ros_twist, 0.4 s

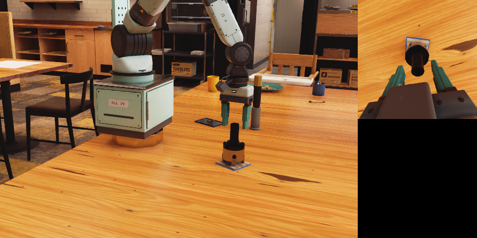R 402 -92 140, 0 -1 -100, 99 -14 0, 59. Camera 705 -1314 498, -36 89 -27, 93 38 1

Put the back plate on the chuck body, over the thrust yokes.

twist: {linear: {x: -0.002, y: -0.001, z: 0.050}, angular: {x: 0.02, y: 0.00, z: 0.00}}
gripper: {position: 0.063}
